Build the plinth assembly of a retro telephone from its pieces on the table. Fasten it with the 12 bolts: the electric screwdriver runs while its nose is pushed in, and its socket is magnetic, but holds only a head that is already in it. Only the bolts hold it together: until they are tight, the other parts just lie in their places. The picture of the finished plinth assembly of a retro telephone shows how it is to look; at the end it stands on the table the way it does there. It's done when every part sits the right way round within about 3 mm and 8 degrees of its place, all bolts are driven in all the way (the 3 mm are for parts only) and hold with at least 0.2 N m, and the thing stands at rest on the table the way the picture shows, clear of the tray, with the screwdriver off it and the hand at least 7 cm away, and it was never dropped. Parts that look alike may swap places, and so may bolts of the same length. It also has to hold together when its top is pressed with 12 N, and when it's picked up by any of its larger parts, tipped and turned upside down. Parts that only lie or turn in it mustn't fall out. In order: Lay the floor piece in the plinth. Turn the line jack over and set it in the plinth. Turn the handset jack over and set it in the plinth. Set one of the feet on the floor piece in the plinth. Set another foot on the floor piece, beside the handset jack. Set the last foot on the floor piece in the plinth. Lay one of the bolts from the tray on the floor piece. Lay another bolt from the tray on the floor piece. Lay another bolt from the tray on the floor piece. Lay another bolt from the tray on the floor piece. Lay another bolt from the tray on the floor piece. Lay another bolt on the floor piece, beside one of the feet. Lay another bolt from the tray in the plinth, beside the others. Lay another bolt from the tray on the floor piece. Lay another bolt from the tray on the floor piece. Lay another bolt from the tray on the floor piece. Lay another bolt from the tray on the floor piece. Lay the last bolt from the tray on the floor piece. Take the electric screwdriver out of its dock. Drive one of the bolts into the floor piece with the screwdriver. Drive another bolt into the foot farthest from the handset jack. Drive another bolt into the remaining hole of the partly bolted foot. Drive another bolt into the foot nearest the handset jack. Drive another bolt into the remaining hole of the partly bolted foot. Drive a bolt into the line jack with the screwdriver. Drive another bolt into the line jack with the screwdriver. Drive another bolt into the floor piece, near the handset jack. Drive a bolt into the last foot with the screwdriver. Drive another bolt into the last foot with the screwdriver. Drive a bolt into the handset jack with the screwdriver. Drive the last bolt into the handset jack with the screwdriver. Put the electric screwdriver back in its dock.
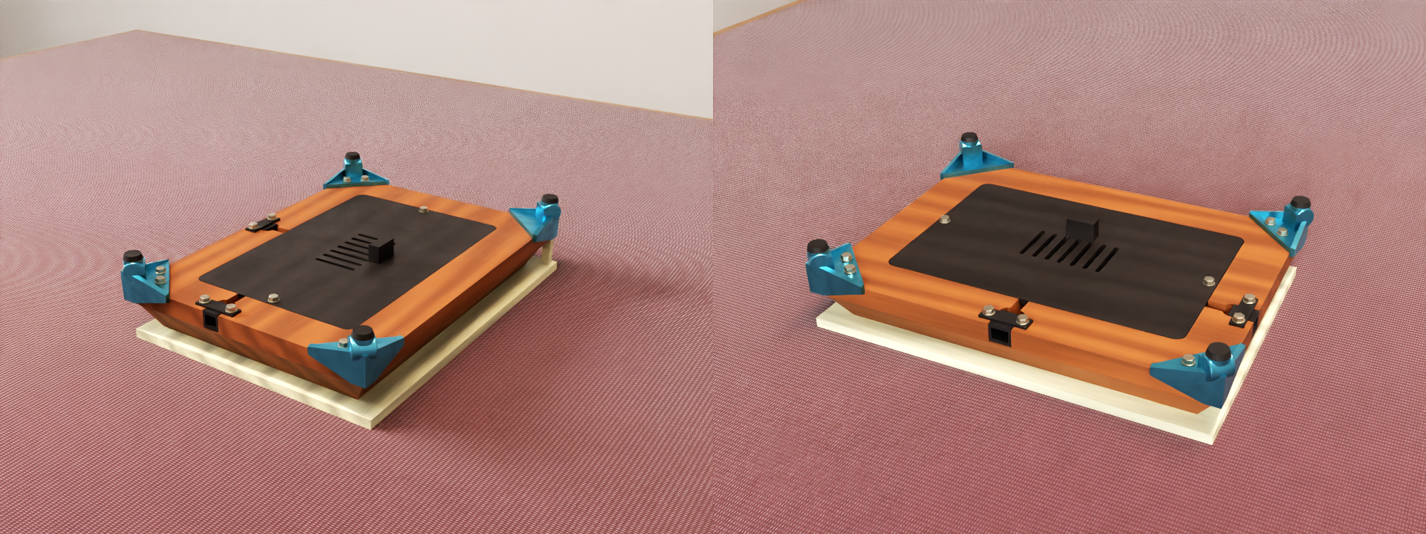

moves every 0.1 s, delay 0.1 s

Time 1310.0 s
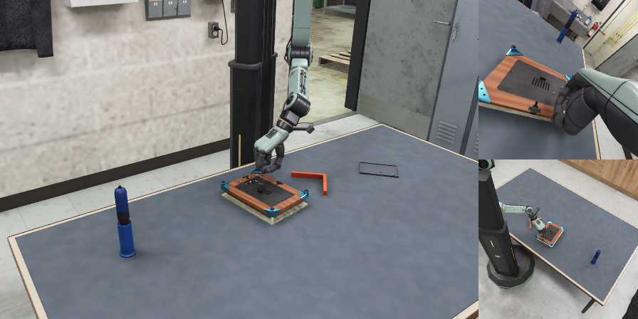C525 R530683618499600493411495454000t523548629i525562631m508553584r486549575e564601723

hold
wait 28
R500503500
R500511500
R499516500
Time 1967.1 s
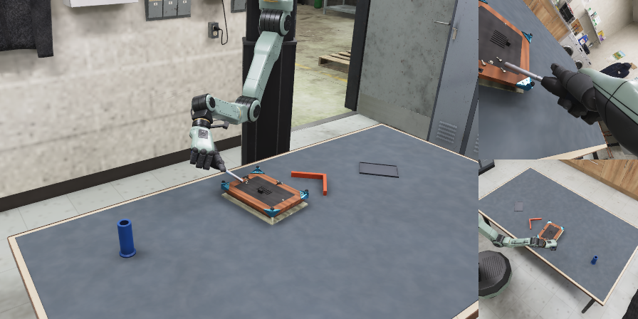C525 R470680607480595476520480404000t581614594i528539588m507536572r484536561e510659719

R506501501
R506499500
R507499500
R509499500
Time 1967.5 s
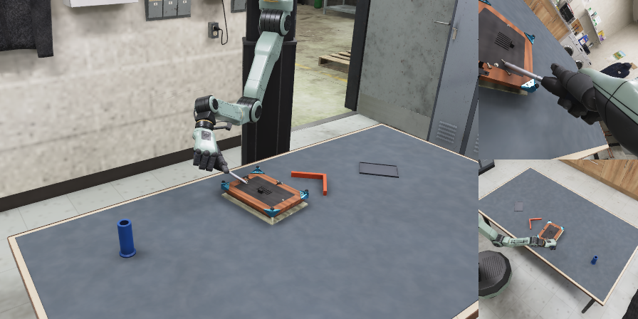C525 R473681607480595475520479404000t581614594i528539588m507536572r484536561e512660720

R511499500
R512499500
R512499501
R512499501
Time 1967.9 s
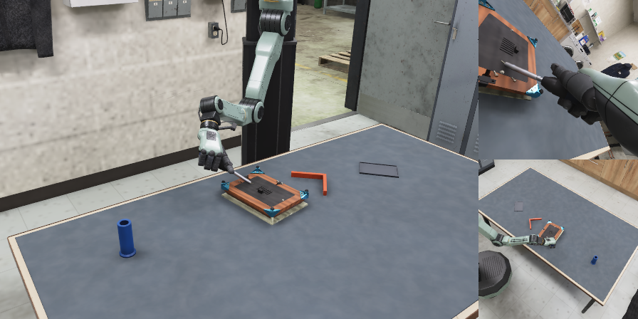C525 R478681607480595476520479404000t581614594i528539588m507536572r484536561e514661720

R512499500
R511499500
R512499500
R513499500
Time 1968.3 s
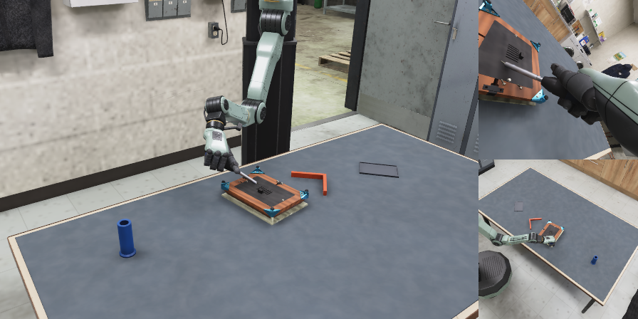C525 R483681607480595475520479404000t581614594i528539588m507536572r484536561e517662721

R513499501
R512499501
R512499500
R512499499
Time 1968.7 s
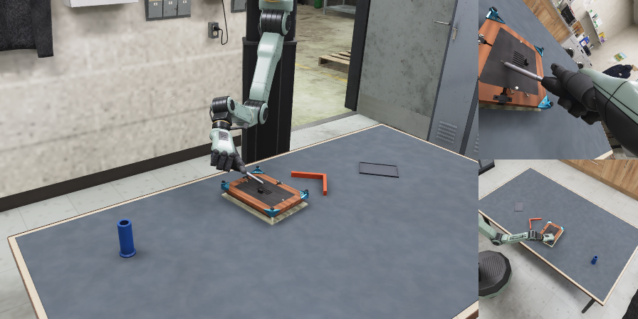C525 R488681608480595475520479404000t581614594i528539588m507536572r484536561e519664722

R509499499
hold
hold
hold
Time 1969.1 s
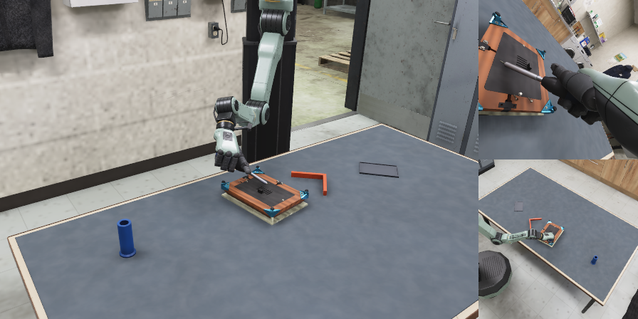C525 R491681607480595476520479404000t581614594i528539588m507536572r484536561e521664722

hold
hold
hold
hold
hold
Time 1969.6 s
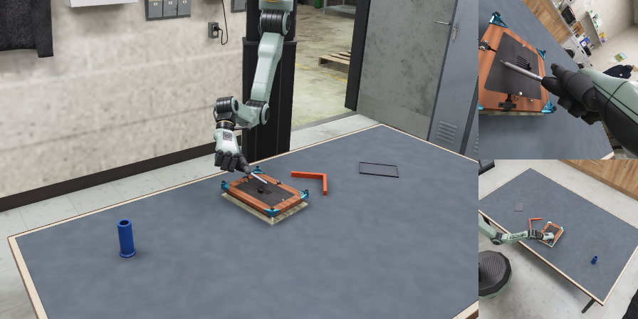C525 R491681607480595476520479404000t581614594i528539588m507536572r484536561e521664722

hold
hold
hold
hold
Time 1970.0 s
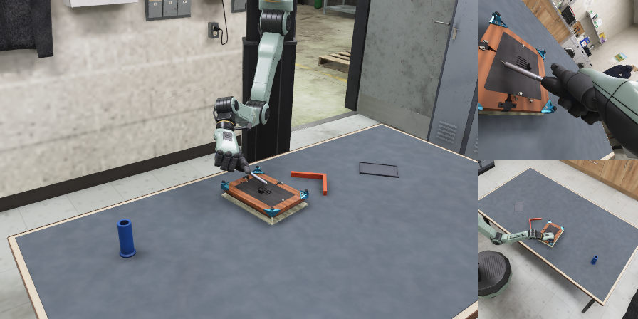C525 R491681607480595476520479404000t581614594i528539588m507536572r484536561e521664722

hold
hold
hold
hold
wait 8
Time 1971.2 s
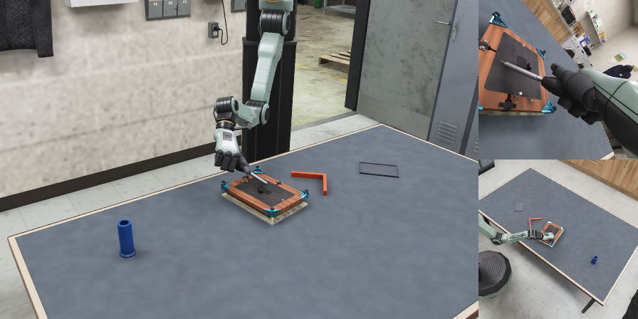C525 R491681607480595476520479404000t581614594i528539588m507536572r484536561e521664722

hold
hold
hold
hold
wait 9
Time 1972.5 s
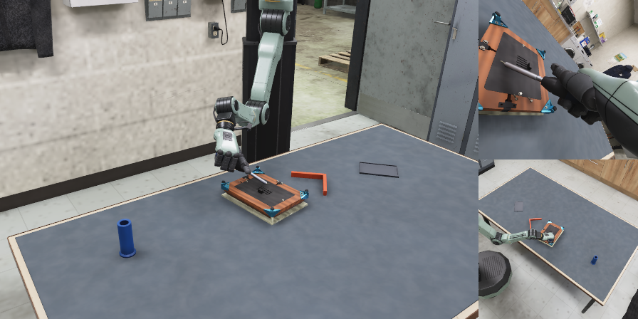C525 R491681607480595476520479404000t581614594i528539588m507536572r484536561e521664722

hold
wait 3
R499498501
R497496501500501500500
R495494502500502500500
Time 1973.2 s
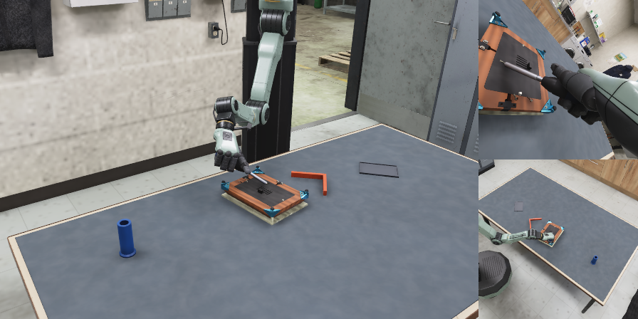C525 R491681607480595476519479404000t581614594i528539588m507536572r484536561e521664722

R495494503500503500500
R494494503500504500500
R495494503500503499500
R497496502500502499500
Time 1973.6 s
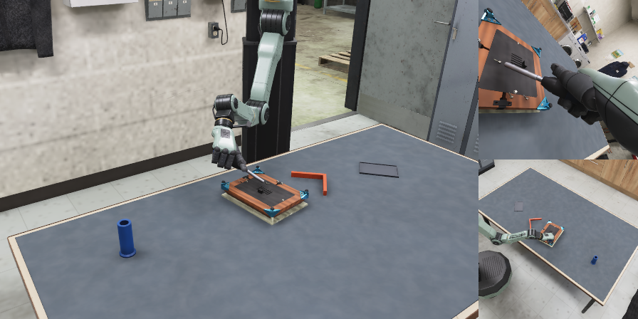C525 R488679608478595476515479403000t581614594i528539588m507536572r484536561e521664722

hold
hold
hold
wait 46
R502496501501501502500
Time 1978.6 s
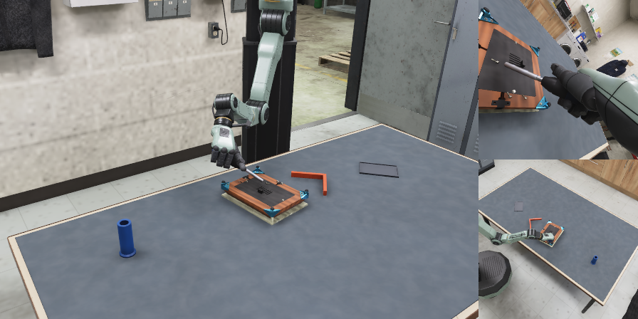C525 R488678609478595477514479403000t581614594i528539588m507536572r484536561e520664723

R505492502502502506500
R509487503502504510500
R511483504503505513500
R514480503504506515500
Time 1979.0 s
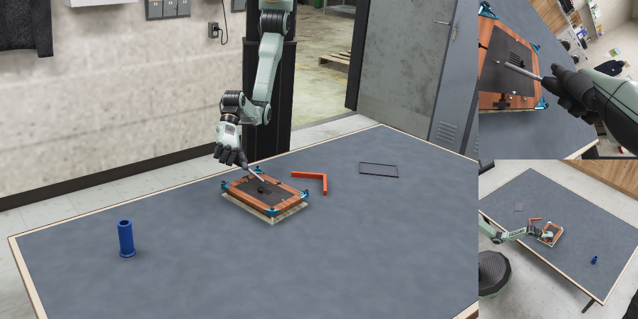C525 R490675610467592480512483402000t581614594i528539588m507536572r484536561e523664722

R516479503504507516500
R518480503504507517500
R519481502505507517500
R519482501505507516500
